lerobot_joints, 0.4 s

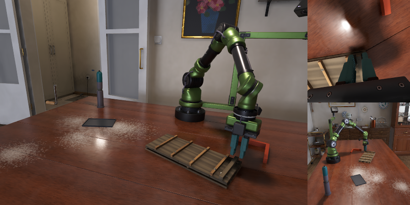R joints -43 39 -20 93 0 60 22, 411 217 48, 0 -1 -100, 37 93 0, 19. Camera 1030 119 371, -91 -30 -27, -32 95 3
{"j1.pos": -42.5, "j2.pos": 39.0, "j3.pos": -20.4, "j4.pos": 92.9, "j5.pos": 0.2, "j6.pos": 59.7, "j7.pos": 22.2, "grip.pos": 20}

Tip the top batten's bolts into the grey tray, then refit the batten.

{"j1.pos": -42.3, "j2.pos": 40.0, "j3.pos": -20.0, "j4.pos": 93.2, "j5.pos": 1.1, "j6.pos": 58.2, "j7.pos": 22.4, "grip.pos": 20}
